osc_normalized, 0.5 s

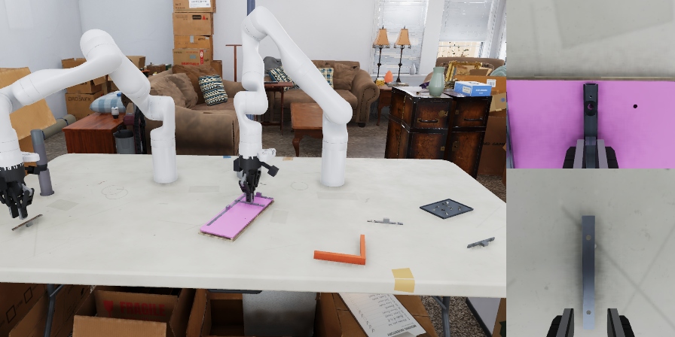R 510 -653 66, 0 0 -100, 28 96 0, 26. L 317 22 48, 0 -1 -100, 93 -37 0, 7. Camera 1581 92 585, -94 -4 -33, -5 100 0

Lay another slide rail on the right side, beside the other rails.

[0.000, 0.000, 0.000, 0.000, 0.000, 0.000, 0.39, -0.006, 0.001, -0.007, 0.000, 0.000, 0.000, 1.00]
